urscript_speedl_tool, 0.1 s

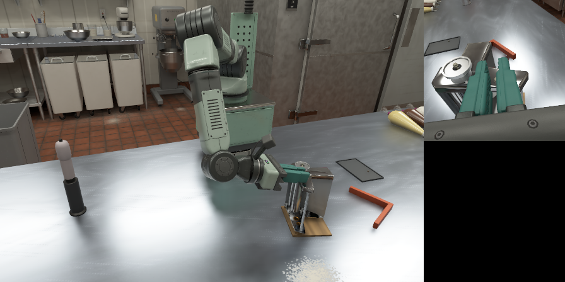R 234 397 616, 95 23 20, 21 0 -98, 12. Camera 579, 1 44 90, 100 -1 0

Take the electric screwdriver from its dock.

speedl(in_tool([0.062, 0.004, -0.010, 0.00, 0.00, 0.00]), a=5)
rq_move(222)
